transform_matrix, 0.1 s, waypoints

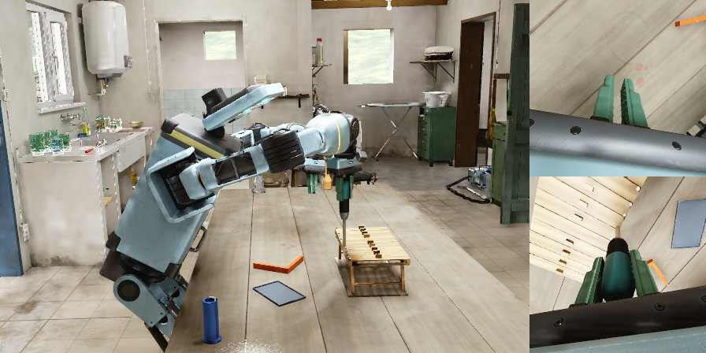R 535 -168 1039, 0 -1 -100, -75 -66 1, 31. L 469 254 959, 0 -34 -94, -77 -60 22, 10. Base. Camera 320 -1681 1416, -2 98 -20, 100 1 -3
right matrix: 0.661 -0.750 -0.002 0.535 -0.750 -0.661 -0.007 -0.168 0.004 0.006 -1.000 1.039; gripper: 0.031
left matrix: 0.643 -0.766 0.000 0.469 -0.720 -0.605 -0.340 0.254 0.261 0.218 -0.940 0.959; gripper: 0.010
base: 0.000 0.000 0.000

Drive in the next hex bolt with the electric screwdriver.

right matrix: 0.657 -0.754 0.000 0.535 -0.754 -0.657 -0.007 -0.168 0.005 0.005 -1.000 1.033; gripper: 0.000
left matrix: 0.644 -0.765 0.000 0.470 -0.719 -0.606 -0.341 0.253 0.261 0.219 -0.940 0.959
